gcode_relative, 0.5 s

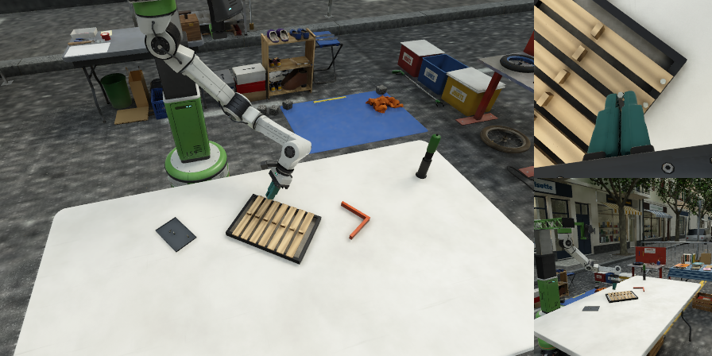R 708 297 76, 6 -45 -89, -99 -13 0, 6. Base. Camera 1609 83 1032, -71 16 -68, 24 97 -3

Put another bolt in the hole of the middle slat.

G91 G1 X-2.9 Y64.6 Z-5.9 A-10.9 B-1.9 C34.1 S0.2
